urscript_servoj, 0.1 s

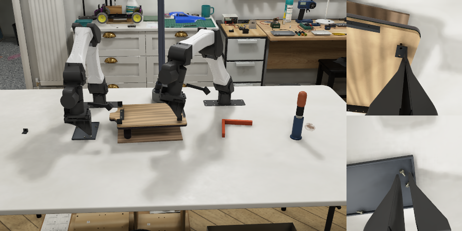R joints -8 14 110 54 90 78, 384 -303 30, 4 -1 -100, 100 6 4, 12. L joints 35 35 59 77 81 -51, 416 58 114, 3 -22 -98, 100 5 2, 0. Camera 1876 -40 835, -90 5 -44, 5 100 0
servoj([-0.1424, 0.2397, 1.9250, 0.9338, 1.5712, 1.3686]) # right
rq_move(213) # right
servoj([0.6115, 0.6152, 1.0273, 1.3501, 1.4072, -0.8948]) # left
rq_move(253) # left

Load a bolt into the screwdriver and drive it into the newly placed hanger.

servoj([-0.1424, 0.2398, 1.9250, 0.9305, 1.5706, 1.3686]) # right
servoj([0.6115, 0.6160, 1.0272, 1.3501, 1.4072, -0.8948]) # left
rq_move(255) # left
